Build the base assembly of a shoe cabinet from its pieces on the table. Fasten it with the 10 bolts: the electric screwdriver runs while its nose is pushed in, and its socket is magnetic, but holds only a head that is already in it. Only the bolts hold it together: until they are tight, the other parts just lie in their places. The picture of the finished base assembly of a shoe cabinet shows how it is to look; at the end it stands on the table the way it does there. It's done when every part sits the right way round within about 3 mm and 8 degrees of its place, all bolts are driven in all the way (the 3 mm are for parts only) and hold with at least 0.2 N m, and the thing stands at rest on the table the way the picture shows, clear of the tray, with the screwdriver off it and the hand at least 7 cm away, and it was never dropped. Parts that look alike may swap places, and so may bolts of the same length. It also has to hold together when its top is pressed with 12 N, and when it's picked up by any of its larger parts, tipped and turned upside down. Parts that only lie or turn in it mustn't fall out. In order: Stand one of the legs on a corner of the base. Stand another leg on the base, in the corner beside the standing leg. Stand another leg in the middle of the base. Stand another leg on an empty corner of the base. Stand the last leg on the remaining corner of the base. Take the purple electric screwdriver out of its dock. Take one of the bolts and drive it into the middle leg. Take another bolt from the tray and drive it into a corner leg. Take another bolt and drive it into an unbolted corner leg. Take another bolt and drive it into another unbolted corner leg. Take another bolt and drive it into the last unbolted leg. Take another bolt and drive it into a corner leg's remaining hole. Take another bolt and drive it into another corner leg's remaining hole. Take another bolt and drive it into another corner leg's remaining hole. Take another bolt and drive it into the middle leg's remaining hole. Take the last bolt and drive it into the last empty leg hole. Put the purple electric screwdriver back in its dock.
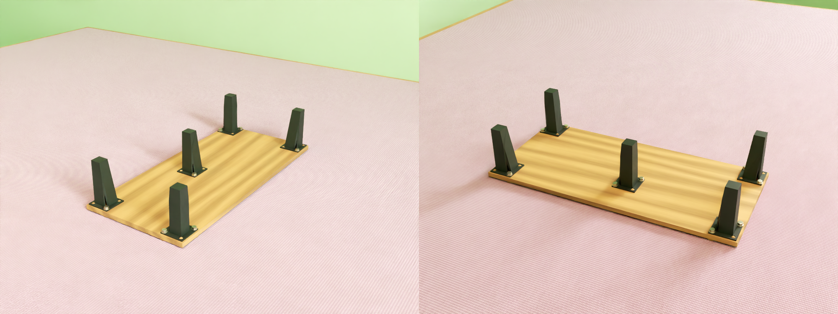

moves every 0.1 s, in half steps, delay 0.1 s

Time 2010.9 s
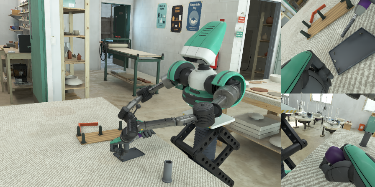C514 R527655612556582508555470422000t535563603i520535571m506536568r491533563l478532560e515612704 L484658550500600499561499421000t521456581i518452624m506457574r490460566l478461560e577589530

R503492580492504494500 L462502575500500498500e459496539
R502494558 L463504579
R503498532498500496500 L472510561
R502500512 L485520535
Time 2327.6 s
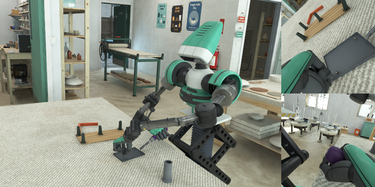C514 R549657607560580501550463421000t535563603i520535571m505536568r491533563l478532560e526628705 L489660554501600499562499421000t521456581i518453624m506457574r490460566l478461560e582591532

L502514504
L502506506
L504502506
L504502504
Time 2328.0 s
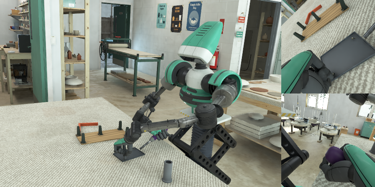C514 R549658607560580501550463421000t535563603i520535571m505536568r491533563l478532560e526628705 L490662556501600499562499421000t521456581i518453624m506457574r490460566l478461560e582592532

L504500504
L504500504
hold
L502496500
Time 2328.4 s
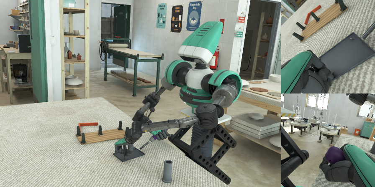C514 R549658607560580501550463421000t535563603i520535571m505536568r491533563l478532560e526628705 L490662556501600499562499421000t521456581i518452624m506457574r490460566l478461560e583592532

L500486498
L496476490
L487476468
L480482453
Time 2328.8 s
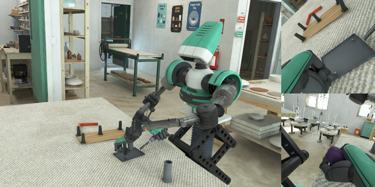C514 R549657607560580501550463421000t535563603i520535571m505536568r491533563l478532560e526628705 L490659554501600499562499421000t521456581i518452624m506457574r490460566l478461560e583591531

L481490457
L487496470
hold
hold
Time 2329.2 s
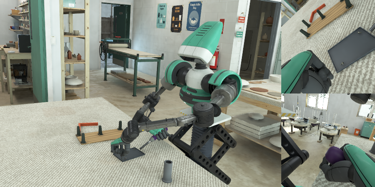C514 R549658607560580501550463421000t535563603i520535571m505536568r491533563l478532560e526628705 L486658546501600499562499421000t521456581i518452624m506457574r490460566l478461560e579591534

hold
hold
hold
hold
hold
Ri502510484
hold
hold
hold
hold
hold
hold
hold
hold
hold
hold
hold
hold
hold
hold
hold
hold
hold
hold
hold
hold
hold
hold
hold
Ri502510483
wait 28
Rm501510490
hold
hold
hold
Ri501510483
hold
hold
hold
Rm502509489
hold
hold
Rm501509489
hold
hold
hold
hold
Ri502510484
hold
hold
hold
hold
hold
Rm501509488
hold
hold
hold
hold
hold
hold
hold
hold
hold
hold
hold
Ri502510483
Rm501509489
hold
